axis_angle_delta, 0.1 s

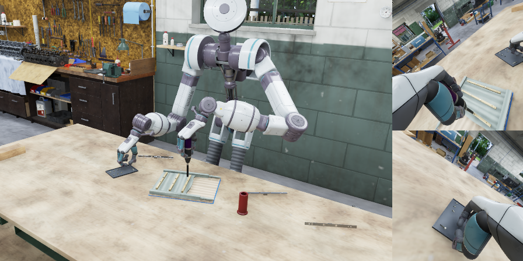R 660 -238 777, 0 0 -100, 97 -22 0, 0, tips 24 44 133, 27 73 135, 9 54 92. L 622 135 938, -3 0 -100, -98 21 3, 23, tips 21 -30 152, 33 -73 154, 9 -75 154. Base. Camera 1916 1053 1608, -78 -53 -33, -56 82 3

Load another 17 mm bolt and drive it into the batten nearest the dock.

right position: 0.0 0.0 0.0; gripper: 0.0; thumb: 0.0 0.0 0.0; index: 0.0 0.0 0.0; middle: 0.0 0.0 0.0
left position: -0.1 0.0 -0.2; gripper: 0.8; thumb: 0.3 -3.6 -1.2; index: -0.2 1.4 -0.5; middle: -0.1 2.0 -1.0
base: 0.0 0.0 0.0
